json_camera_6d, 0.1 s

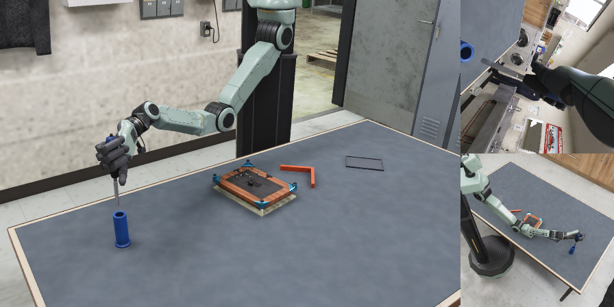R -377 29 1195, -81 44 -40, 54 26 -80, 0, tips 80 115 94, 29 62 106, 7 54 97, -15 53 89. Base. Camera 836, 1 -90 -44
{"arm": {"position": [-0.377, 0.029, 1.195], "rotation": [0.245, 0.859, 0.449, 0.538, 0.265, -0.801], "gripper": 0.000, "thumb": [0.080, 0.115, 0.094], "index": [0.029, 0.062, 0.106], "middle": [0.007, 0.054, 0.097], "ring": [-0.015, 0.053, 0.089]}, "base": [0.000, 0.000, 0.000]}

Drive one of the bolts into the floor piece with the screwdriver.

{"arm": {"position": [-0.377, 0.028, 1.195], "rotation": [0.248, 0.858, 0.450, 0.537, 0.265, -0.801], "gripper": 0.000, "thumb": [0.079, 0.115, 0.096], "index": [0.029, 0.060, 0.100], "middle": [0.007, 0.054, 0.091], "ring": [-0.015, 0.053, 0.086]}, "base": [0.000, 0.000, 0.000]}
